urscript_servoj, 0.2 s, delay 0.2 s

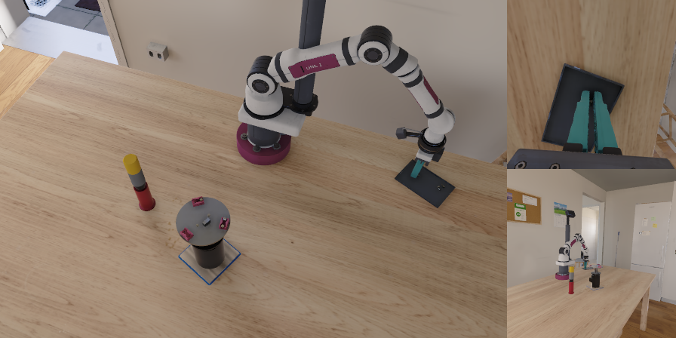R joints -94 53 86 -8 48 -4, -42 466 16, -5 1 -100, -99 15 5, 6. Camera 844 283 1118, -54 -20 -82, -34 94 -1
servoj([-1.6340, 0.9188, 1.4953, -0.1382, 0.8323, -0.0683])
rq_move(235)

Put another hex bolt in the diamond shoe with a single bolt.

servoj([-1.6333, 0.8985, 1.5034, -0.1434, 0.8468, -0.0760])
rq_move(255)
